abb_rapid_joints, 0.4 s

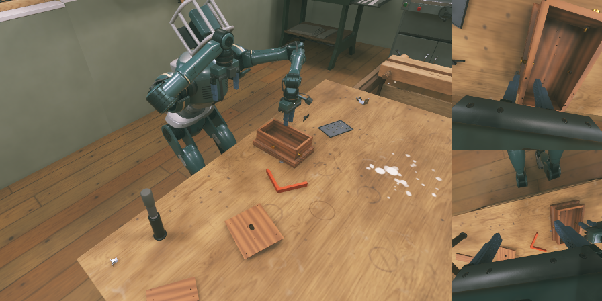R joints 121 37 -72 106 -53 115 -98, 324 -138 338, 0 0 -100, 0 100 0, 110. L joints 104 35 -99 99 -79 87 -119, 463 130 115, 1 0 -100, -4 -100 0, 30. Torso joints 256. Base. Camera 1052 -873 905, -54 54 -65, 73 69 -5
T_ROB_R: MoveAbsJ [120.7,36.9,-72.0,105.9,-52.9,115.1,-98.3], vmax, fine, tool0;
T_ROB_R: g_MoveTo 110.0;
T_ROB_L: MoveAbsJ [104.0,34.7,-98.7,99.0,-79.2,87.4,-119.1], vmax, fine, tool0;
T_ROB_L: g_MoveTo 29.7;
Set_torso [255.5];
Set_base [0.0,0.0,0.0];

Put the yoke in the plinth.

T_ROB_R: MoveAbsJ [120.7,36.8,-72.0,105.9,-52.9,115.1,-98.2], vmax, fine, tool0;
T_ROB_L: MoveAbsJ [104.4,34.6,-98.4,98.7,-78.7,88.0,-119.2], vmax, fine, tool0;
Set_base [0.0,0.4,0.0];
